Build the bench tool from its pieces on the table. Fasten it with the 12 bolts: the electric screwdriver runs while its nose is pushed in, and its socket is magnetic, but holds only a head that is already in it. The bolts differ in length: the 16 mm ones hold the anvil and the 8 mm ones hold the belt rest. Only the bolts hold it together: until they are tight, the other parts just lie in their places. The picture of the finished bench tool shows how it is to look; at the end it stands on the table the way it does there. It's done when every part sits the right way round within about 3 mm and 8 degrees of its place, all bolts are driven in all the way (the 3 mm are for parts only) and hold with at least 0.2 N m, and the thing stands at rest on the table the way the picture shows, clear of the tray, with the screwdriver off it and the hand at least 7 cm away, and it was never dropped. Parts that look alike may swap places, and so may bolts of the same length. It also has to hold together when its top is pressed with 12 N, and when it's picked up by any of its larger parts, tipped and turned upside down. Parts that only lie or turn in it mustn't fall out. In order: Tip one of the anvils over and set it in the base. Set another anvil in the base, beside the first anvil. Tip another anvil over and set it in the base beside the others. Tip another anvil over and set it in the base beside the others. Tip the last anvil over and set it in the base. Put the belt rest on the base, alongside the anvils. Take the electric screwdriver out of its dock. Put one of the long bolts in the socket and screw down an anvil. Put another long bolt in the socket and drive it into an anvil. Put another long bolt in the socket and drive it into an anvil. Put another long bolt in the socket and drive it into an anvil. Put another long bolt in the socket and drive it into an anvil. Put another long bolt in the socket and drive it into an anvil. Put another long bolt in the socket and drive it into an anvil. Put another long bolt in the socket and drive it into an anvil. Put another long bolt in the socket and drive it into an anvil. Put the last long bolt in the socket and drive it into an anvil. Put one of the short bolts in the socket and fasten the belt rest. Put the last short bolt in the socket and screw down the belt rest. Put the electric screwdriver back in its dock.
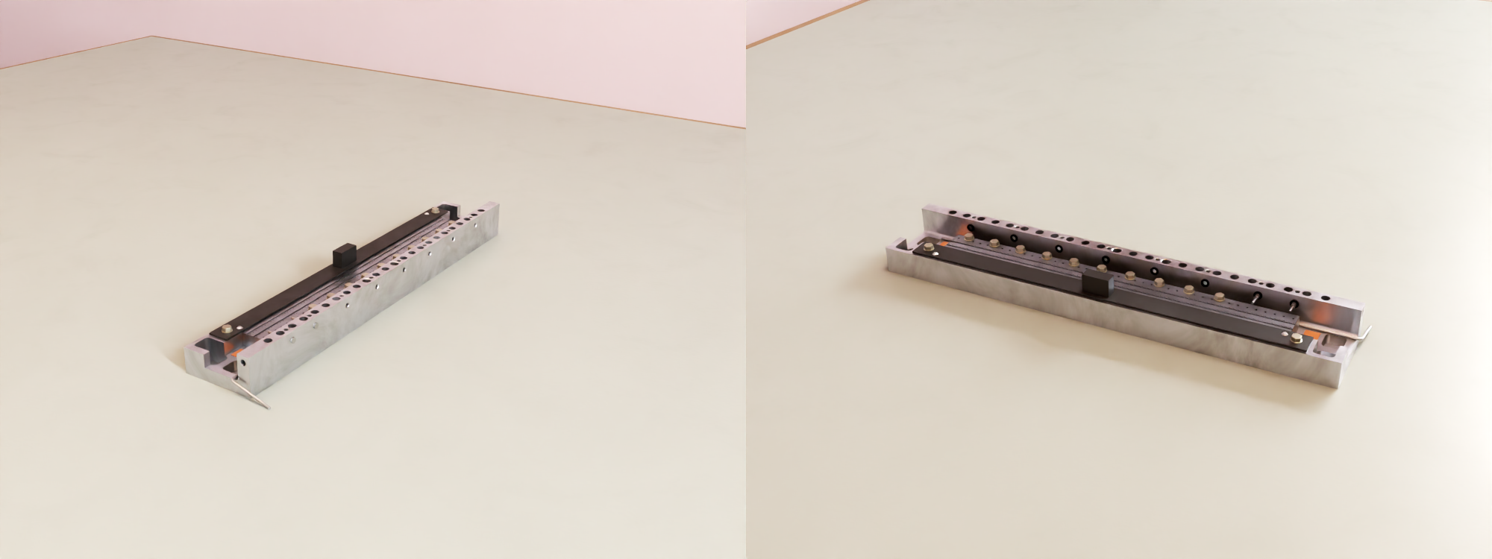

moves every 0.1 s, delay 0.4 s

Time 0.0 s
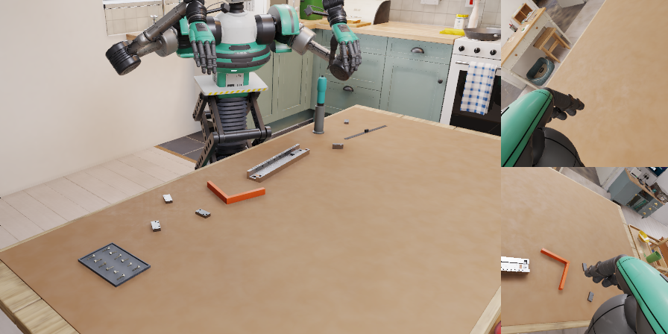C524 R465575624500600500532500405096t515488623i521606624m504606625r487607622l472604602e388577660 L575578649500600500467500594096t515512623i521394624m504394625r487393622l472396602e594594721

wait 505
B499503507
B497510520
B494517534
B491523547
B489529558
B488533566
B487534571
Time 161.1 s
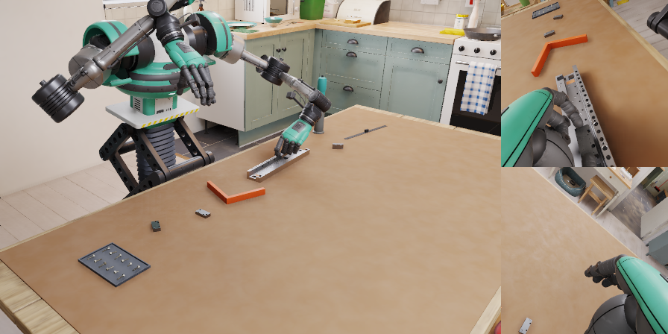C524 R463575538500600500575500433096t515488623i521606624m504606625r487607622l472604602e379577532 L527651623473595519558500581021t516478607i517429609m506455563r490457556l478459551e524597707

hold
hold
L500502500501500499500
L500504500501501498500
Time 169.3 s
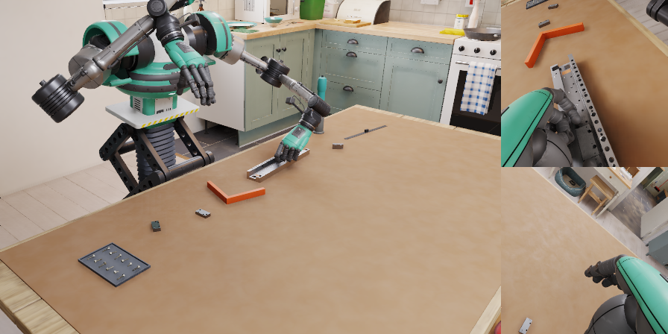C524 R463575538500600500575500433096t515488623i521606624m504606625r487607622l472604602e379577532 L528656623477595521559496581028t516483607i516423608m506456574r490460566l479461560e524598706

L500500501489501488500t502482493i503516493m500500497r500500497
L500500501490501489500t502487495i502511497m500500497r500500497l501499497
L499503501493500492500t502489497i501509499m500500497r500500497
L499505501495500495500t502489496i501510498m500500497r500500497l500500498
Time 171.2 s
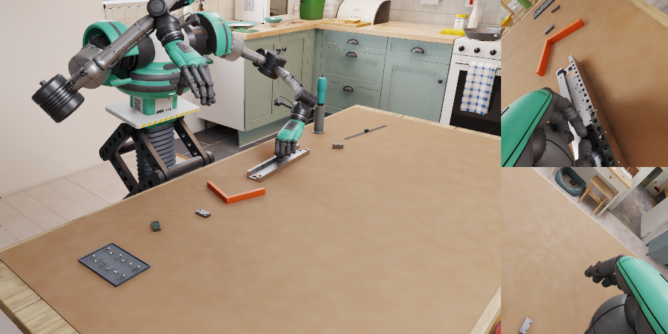C524 R463575538500600500575500433096t515488623i521606624m504606625r487607622l472604602e379577532 L529655623500600500559500581000t517463606i519443608m507456574r490460566l479461560e521593719

L500503500
L500502500
hold
hold
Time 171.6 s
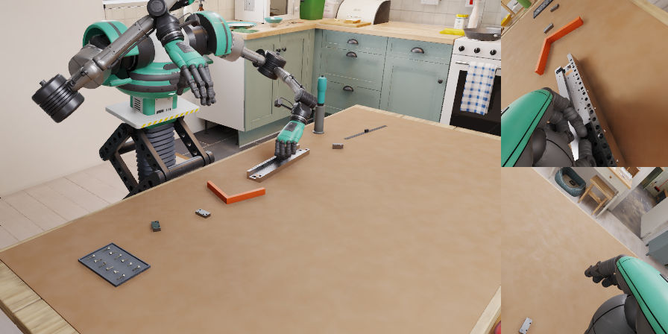C524 R463575538500600500575500433096t515488623i521606624m504606625r487607622l472604602e379577532 L529656623500600500559500581000t517463606i519443608m507456574r490460566l479461560e521594718

Li500500501
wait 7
Li499500501
hold
hold
hold
hold
Li499499501
hold
hold
hold
hold
hold
Le496508500
hold
hold
Lt500503500i499496501
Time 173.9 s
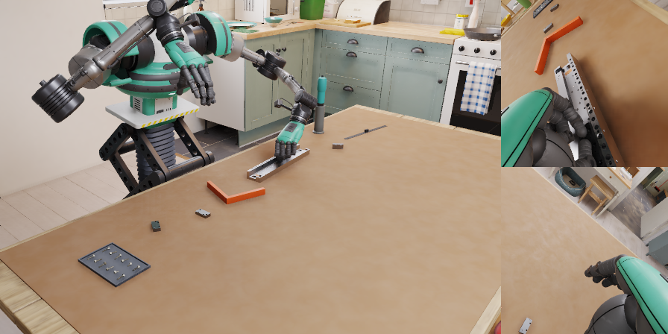C524 R463575538500600500575500433096t515488623i521606624m504606625r487607622l472604602e379577532 L529656623500600500559500581000t517463606i519444608m507456574r490460566l479461560e521594718

L500498500t500507500i498491501
L500495500t500502500i499494501
L501492500t500505501i499492500
L501491500t500509501i499493499
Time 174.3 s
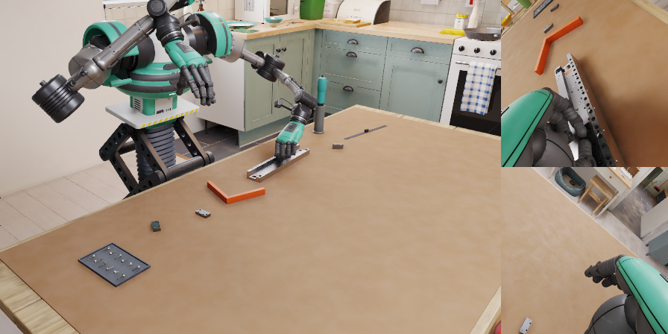C524 R463575538500600500575500433096t515488623i521606624m504606625r487607622l472604602e379577532 L529656623500600500559500581000t517463606i518443608m507456574r490460566l479461560e520596718

L500493500
Lt500505500
hold
hold
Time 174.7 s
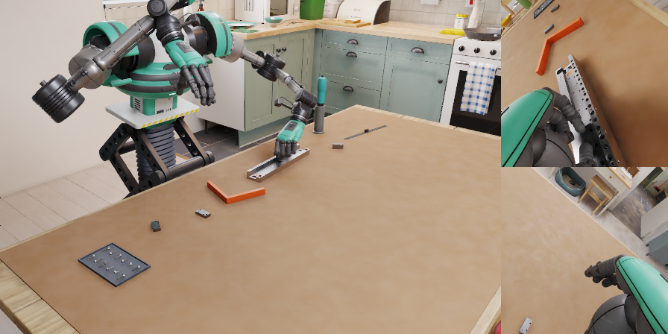C524 R463575538500600500575500433096t515488623i521606624m504606625r487607622l472604602e379577532 L529653623500600500559500581011t517471607i517433608m507456574r490460566l479461560e520595719

Li500501500
hold
hold
hold
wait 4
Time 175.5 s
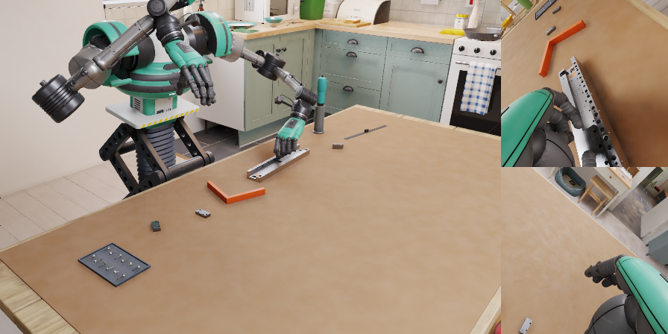C524 R463575538500600500575500433096t515488623i521606624m504606625r487607622l472604602e379577532 L529653623500600500559500581017t517476607i517431608m507456574r490460566l479461560e520595719

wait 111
L501495500
L502485501500499500500
L506480501500495500500t500501500i500499500
L512480502500489500500
L517483503500485500500i500498500
L518487504500483500500
L519489504500483500500t500502500i500498500
L518489504500483500500
